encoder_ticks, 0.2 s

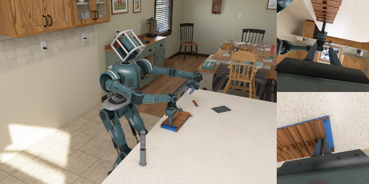R joints 84 9 -100 79 -94 78 64, 477 11 51, 1 0 -100, 12 -99 1, 7. L joints 55 63 -49 83 -40 80 101, 479 256 228, 0 -93 -38, 100 0 0, 40. Torso joints 342. Base. Camera 1280 -1397 985, -58 72 -39, 78 62 0
3004,2150,912,2941,973,2939,2774,7,2669,2765,1492,2989,1587,2961,3198,40,342,0,0,2048

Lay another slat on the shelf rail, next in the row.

2998,2148,908,2938,968,2933,2774,0,2670,2764,1492,2988,1587,2961,3199,40,342,0,0,2048
